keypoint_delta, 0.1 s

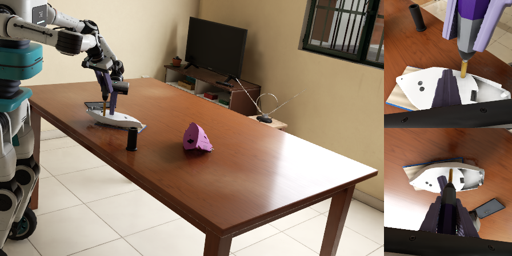R -331 551 2047, 24 89 39, -85 0 52, 29. L -302 659 2050, 6 65 -75, -99 -5 -12, 0. Base. Camera 726, 4 32 95, 99 -12 0

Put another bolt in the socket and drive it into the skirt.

R499503499492500505509500495 L500500500500500500500500500 B500500500
